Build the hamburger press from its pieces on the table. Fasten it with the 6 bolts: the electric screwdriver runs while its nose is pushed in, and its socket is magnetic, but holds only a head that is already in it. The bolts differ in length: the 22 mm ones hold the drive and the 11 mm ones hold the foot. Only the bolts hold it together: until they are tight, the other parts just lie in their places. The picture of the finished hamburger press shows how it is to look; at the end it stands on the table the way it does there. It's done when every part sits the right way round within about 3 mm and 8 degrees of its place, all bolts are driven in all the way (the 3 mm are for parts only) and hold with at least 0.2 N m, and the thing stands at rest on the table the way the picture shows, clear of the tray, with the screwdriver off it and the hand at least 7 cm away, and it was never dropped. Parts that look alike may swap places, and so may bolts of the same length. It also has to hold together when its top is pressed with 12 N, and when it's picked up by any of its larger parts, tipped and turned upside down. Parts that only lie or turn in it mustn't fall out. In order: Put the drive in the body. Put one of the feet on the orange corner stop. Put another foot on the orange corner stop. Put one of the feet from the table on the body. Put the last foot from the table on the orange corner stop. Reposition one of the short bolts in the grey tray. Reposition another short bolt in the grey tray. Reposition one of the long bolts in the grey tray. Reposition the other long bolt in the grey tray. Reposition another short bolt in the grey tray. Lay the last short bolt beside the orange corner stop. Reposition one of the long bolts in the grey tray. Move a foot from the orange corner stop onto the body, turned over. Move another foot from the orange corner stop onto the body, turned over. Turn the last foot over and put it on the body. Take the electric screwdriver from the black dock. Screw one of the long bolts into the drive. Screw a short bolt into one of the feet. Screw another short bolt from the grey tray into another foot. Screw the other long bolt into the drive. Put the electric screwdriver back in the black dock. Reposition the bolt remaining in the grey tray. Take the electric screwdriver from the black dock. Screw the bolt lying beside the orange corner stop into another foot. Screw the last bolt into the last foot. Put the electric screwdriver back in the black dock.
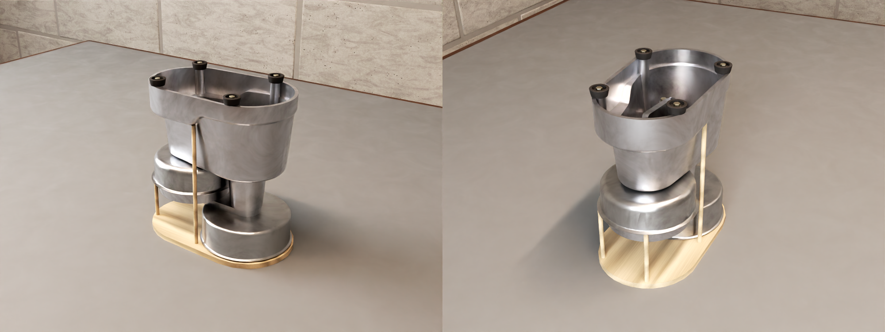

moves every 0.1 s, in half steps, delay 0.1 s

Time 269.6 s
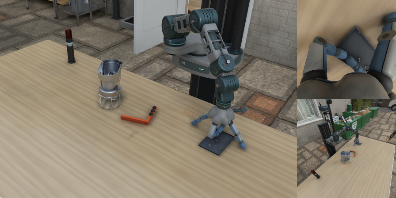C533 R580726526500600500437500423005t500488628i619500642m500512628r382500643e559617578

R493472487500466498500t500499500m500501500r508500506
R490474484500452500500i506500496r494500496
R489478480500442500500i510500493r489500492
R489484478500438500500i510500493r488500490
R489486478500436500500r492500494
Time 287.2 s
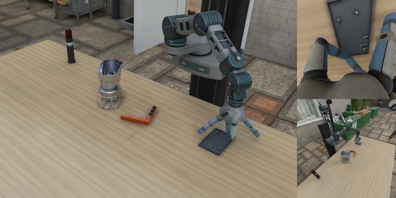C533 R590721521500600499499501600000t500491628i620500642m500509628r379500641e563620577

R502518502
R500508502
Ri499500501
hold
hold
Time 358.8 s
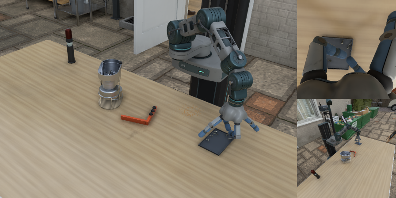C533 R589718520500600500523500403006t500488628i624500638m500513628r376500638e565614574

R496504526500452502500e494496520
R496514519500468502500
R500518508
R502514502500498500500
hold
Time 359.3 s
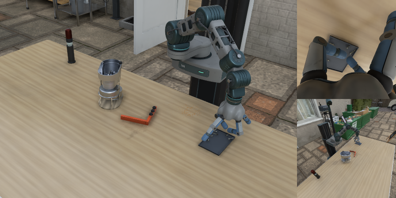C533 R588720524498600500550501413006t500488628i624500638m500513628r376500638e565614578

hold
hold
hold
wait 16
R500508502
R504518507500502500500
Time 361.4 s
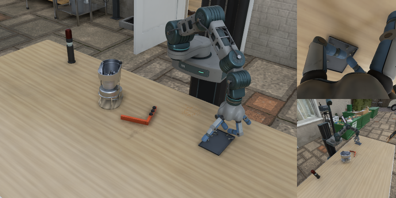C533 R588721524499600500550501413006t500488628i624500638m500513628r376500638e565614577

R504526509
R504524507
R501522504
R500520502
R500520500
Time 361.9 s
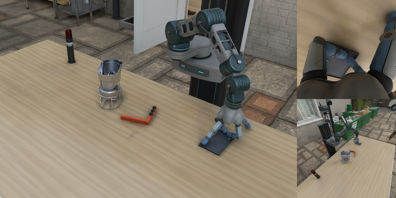C533 R589727525499600500549501413006t500488628i624500638m500513628r376500638e566616576

R498518500i499500501r501500502
R498518502r502500502
R500516502i498500502r503500503
hold
Ri497500503r505500505
Rr506500506
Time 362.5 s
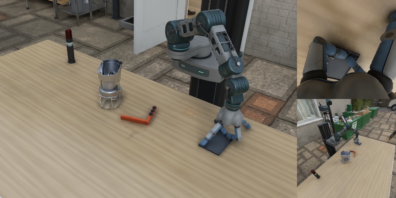C533 R589728525499600500549500413006t500488628i628500634m500513628r372500634e566617576

Ri496500504
Ri495500505r507500507
Rr508500507
Ri493500507r508500508
Ri492500508r510500509
Ri491500508r511500510
Rt500505500i494500506m500495500r508500508
Ri496500504r505500505
Rt500505500i497500503m500495500r504500504
Rt500500499i496500504m500499499
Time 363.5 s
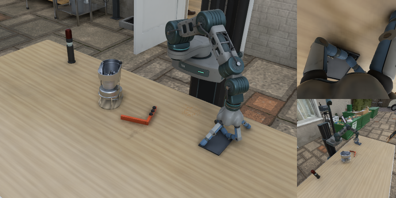C533 R589728525499600500549500413000t500491628i628500635m500510628r372500634e566617576

Ri495500505m500499498r506500506
Ri494500506r507500507
Ri493500507
R500508502t500501500
R500502502
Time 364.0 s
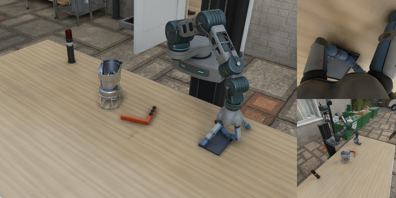C533 R589728525499600500549500413000t500491627i627500635m500509627r372500634e566617576

R500494502i493500507r507500507
R500484502t500501499r507500507
R498478500r506500506
R498478500
R500486500
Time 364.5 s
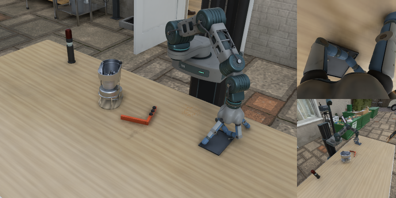C533 R589725525499600500549500413000t500491627i620500641m500509627r379500641e566615577

Rm500499500
R500500500m500499499
hold
hold
hold
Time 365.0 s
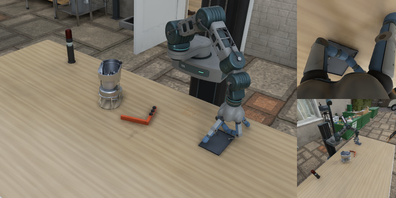C533 R589723526499600500549501413000t500492627i620500642m500509627r381500642e565614577

hold
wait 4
R500496498
R499486494m500499500
R497478486t500498500m500502500
R492478475t500496500i502500498m500503500r498500498
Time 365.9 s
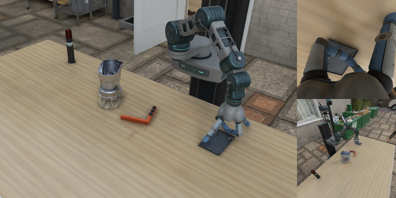C533 R589722525499600500549501413000t500492627i620500642m500509627r381500642e565614577

R492484467i503500497r497500497
R493490469r496500497
R496494481i503500498r497500497
R498498492
R500500498
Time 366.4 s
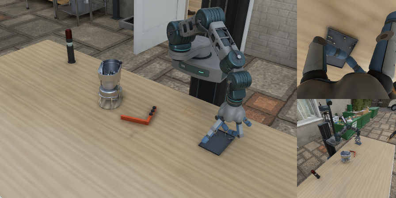C533 R587718518499600500549501413005t500488627i623500639m500512627r377500639e565615575

Ri501500499
hold
Rm500501500
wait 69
R500492502500492500500
R498484502500480500500
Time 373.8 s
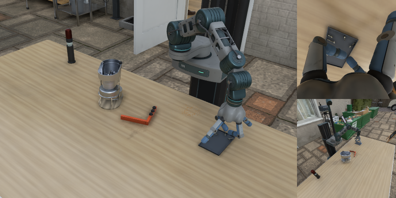C533 R587718518499600500549501413006t500488627i624500638m500513627r376500638e565615575

R498486511500462500500
R501494520500446500500
R501504524500440500500
R501514522500440500500t500498500m500502500
R501522514500458500500
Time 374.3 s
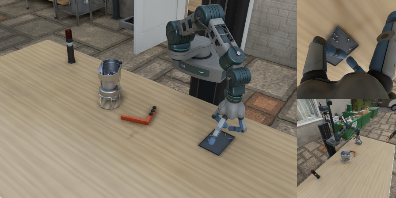C533 R587716521499600499577500437006t500488627i624500638m500513627r376500638e564612578

R500526508500480500500
R499518506
hold
R500500500500500500500
hold
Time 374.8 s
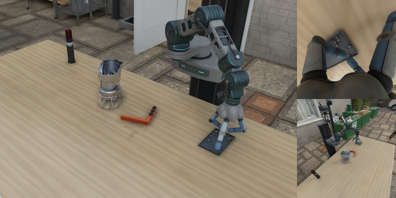C533 R587721524499600499588500453010t500486627i624500638m500515627r376500638e564613578

R500500500
hold
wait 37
R501504504e497508505
R502512508
R503518512
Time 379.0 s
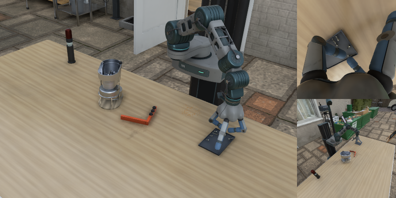C533 R587721524499600499589501453010t500486627i624500638m500515627r376500638e564614578

R503520514
R502520510
R501516506
R502516502500498500500
R502516502
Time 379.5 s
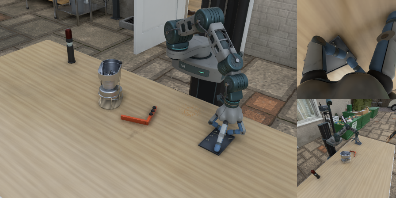C533 R588726526499600499588501453010t500486627i624500638m500515627r376500638e564616578

R500516500i501500499r499500499
R498518500i501500499r499500499
R498518502t500505500i498500501m500495500r501500501
R498516502
Rt500505500i496500504m500495500
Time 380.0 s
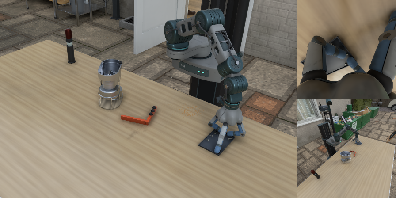C533 R588728526499600499589500454008t500487627i628500634m500514627r373500635e565617577

Rt500505500m500495500r503500503
Rt500497500i495500505m500502500
Rt500495500i496500504m500503500r504500504
Ri494500506m500504500
Rt500498500m500502500r505500504
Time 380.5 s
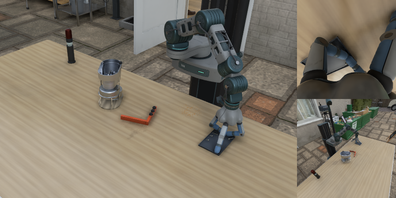C533 R588728526499600498589500454003t500489627i628500634m500511628r373500635e565617577

R498510502i492500507r505500505
R498502500i492500508
R498494500r506500505
R498486498i492500508
R500478500r505500504
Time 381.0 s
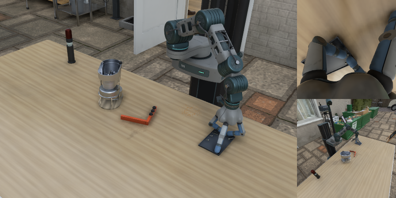C533 R588727526499600499589500454007t500487627i625500637m500513628r375500637e565617578

R501472504i494500505r501500501
R504470507i502500498r499500499
R504472507i505500496r498500498
R503480503r498500498
hold
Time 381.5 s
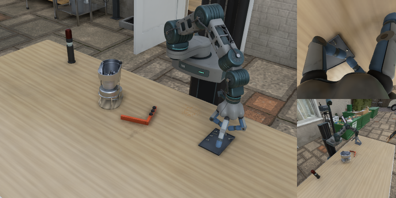C533 R589720527499600499589500454007t500487627i621500641m500513628r378500639e564612580

Rr499500500
R500500500
Rr499500500
hold
hold
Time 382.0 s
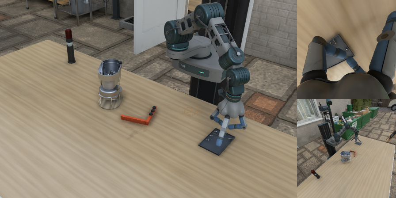C533 R589719528499600499589501454007t500487627i624500638m500513628r376500638e564612581

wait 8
R500502500
R500510500
R500520500
R500526498
R500526498
R500522500
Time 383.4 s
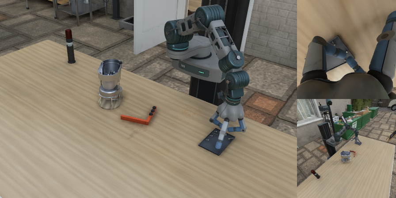C533 R588724527499600499589501454007t500487627i624500638m500513628r376500638e565614579

R500520502
R500518502
R500516500
R498516500
R498518500i499500501
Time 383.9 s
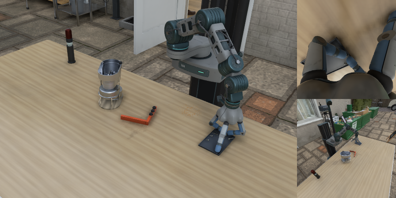C533 R589727527499600499589500454007t500487627i626500637m500513628r374500636e565616578

hold
R498516502r503500503
Ri497500503r504500504
Ri496500504m500500501
Rr505500505
Ri495500504r506500505
Ri495500505
hold
Ri494500506
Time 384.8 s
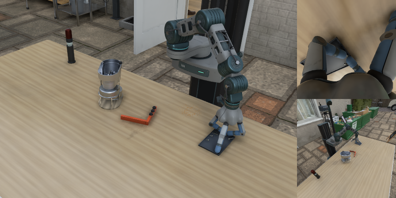C533 R588728527499600499589500454006t500487627i627500635m500512627r373500635e565616577

Rm500501502
Rt500503500m500497501r506500506
Rt500505500i496500504m500495500r503500504
Rt500505500i497500503r503500503
Rt500505500m500496500
Rt500501498i496500504m500499499r505500505
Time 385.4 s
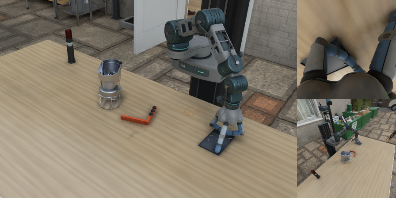C533 R589728527500600499589500454000t500491628i627500635m500508627r372500634e565617577

Rt500500498i495500505r506500506
Ri494500506r507500507
Ri493500507
Rt500501500
R499510504
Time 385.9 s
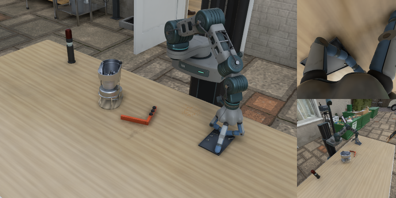C533 R589728527500600499589500454000t500490627i627500635m500508627r373500635e565617577

R499504504
R498496502i493500507r507500507
R498486502r507500507
R498480500
R498478500
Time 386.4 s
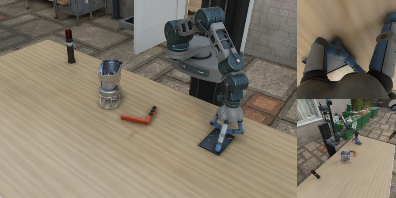C533 R589726527499600499589501454000t500491628i621500641m500508627r379500641e565615578

R498484500
hold
hold
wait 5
Rm500498499
hold
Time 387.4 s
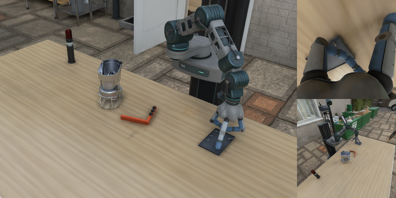C533 R588723527499600499589501454000t500491628i619500642m500508627r380500642e564613579

hold
hold
Rm500498498
hold
hold
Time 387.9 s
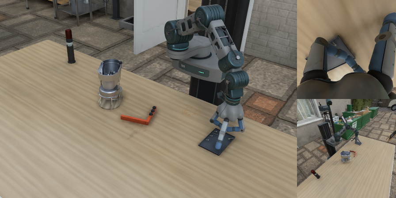C533 R588723527499600499589501454000t500490628i619500642m500508627r380500642e564613579

hold
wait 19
R496494501
R490480502500502500500m500499499
R477468505500508500500
R453466511500518500500i501500499r499500499
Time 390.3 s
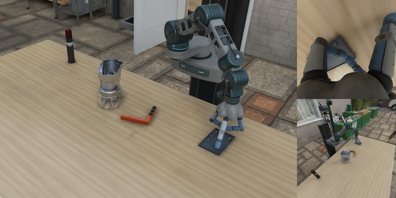C533 R587721528499600499589501454000t500490628i619500642m500508627r380500642e564612580

R427470514500532500500
R406476517500548500500
R395482518502558500500e435482531
R396486520502564498500i501500499
R398492521502568498500
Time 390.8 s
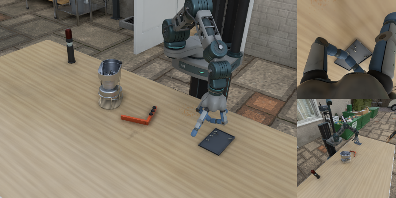C533 R568714532499600499568500427000t500490628i620500642m500508627r380500641e551606587

R404496520500570500500
R403500516500570500500r499500499
R402504518502568500500
R398506519502568500500
R396506520500566500500
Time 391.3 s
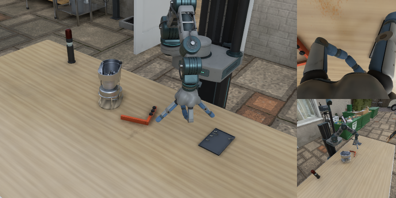C533 R542713537500600500511500401000t500491628i621500641m500508627r379500641e537603593

R394510520500562500500
R394518520500554500500
R405528515500540500500
R427538513500524502500
R455542508500510502500e474530494
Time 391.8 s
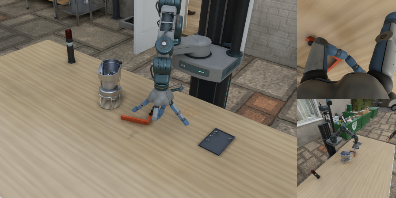C533 R515717542501600500460501408000t500491628i621500641m500508627r379500641e523605595

R479538505
R493526504
hold
R502502500
hold
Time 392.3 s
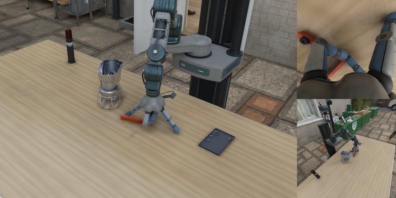C533 R509725544500600501456501410000t500491628i621500641m500508627r379500641e519610594

hold
hold
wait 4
R499502494
R497504488500502498500
R498506490
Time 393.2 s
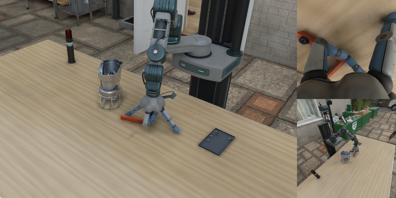C533 R509726543500600501456500410000t500491628i621500641m500508627r379500641e519610593

R499508496
R501510504
R502514510
R503516512
R505518513
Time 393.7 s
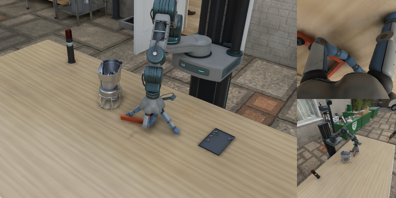C533 R509727542500600500456500410000t500491628i623500639m500508627r377500639e519611592

hold
R503516512502500500500
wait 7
Ri498500502r502500502
Ri499500501m500500499r501500501
Rt500499500i499500500m500501500r501500500
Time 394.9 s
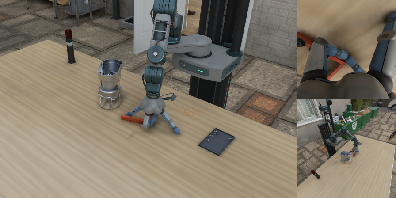C533 R509728543500600499455499411000t500491628i625500637m500508627r375500637e519611592

Rt500497500i499500501m500503500r501500501
Ri498500502r502500502
Ri495500505r505500505
Ri498500502r502500502
Ri497500503r503500503
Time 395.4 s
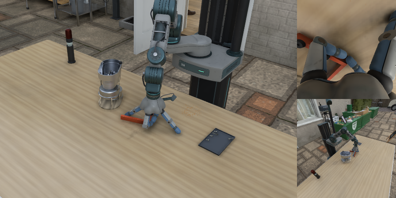C533 R509728543500600500455500411005t500488628i627500635m500511627r373500635e519611592

Ri496500504r504500504
Rr504500504
Ri495500505
Ri495500505r505500505
Ri494500506r506500506
hold
Ri493500506r507500506
Rr507500507
Ri493500507
Ri490500509
Rr508500508
Ri492500507
Ri492500507r508500508
Ri492500508r509500508
Ri488500510
Ri489500510r509500509
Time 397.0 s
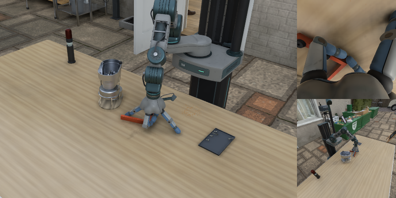C533 R509728543500600500455500411005t500488628i627500635m500511627r374500636e519611592

Ri490500509r510500509
hold
Ri490500509r511500509
Rr510500509
Ri489500510r511500510
R503508503i488500510
R501498504i488500510
R501486504i488500510
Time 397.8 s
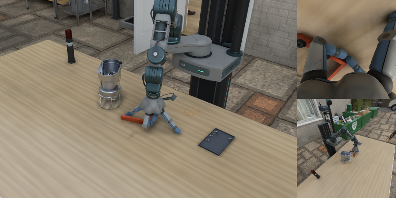C533 R509728543500600500455500411005t500488628i626500636m500511627r375500637e519611593

R502470502
R504454499r507500506
R502440500i503500498r496500496
R500440500i508500494
R500454500i509500493m500501500r491500492
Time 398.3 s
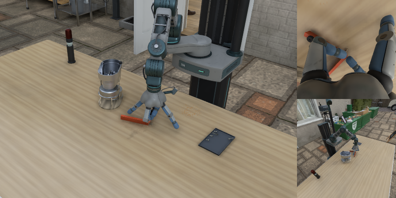C533 R510718544500600500456500410005t500488628i615500645m500511627r385500646e520606597

R500472500
R500488500
hold
R500500500
hold
hold
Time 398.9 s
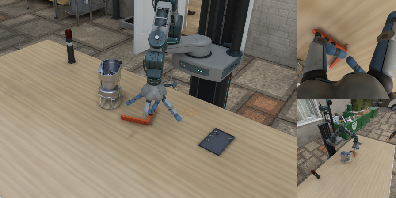C533 R509711544500600500456500410006t500488628i624500638m500512627r376500638e521602599

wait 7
Rt500503503i490500508m500501500r511500508
Rt500507515i455500518m500503499r545500518
Rt500506525i419500505m500505498r580500505
Rt500509523i412500480m500508499r585500483
Rt500507513i441500473m500505497r560500471
Ri472500478m500504498r531500475
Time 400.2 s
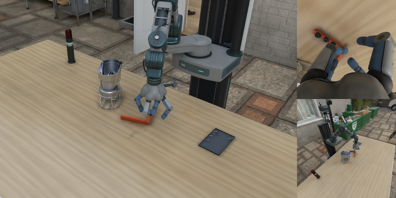C533 R509711544500600500456500410003t500496655i539500643m500518626r459500644e521602599

Rt500505499m500502499
Rt500501501i495500494m500501500r506500494
Rt500500501i496500495
hold
hold
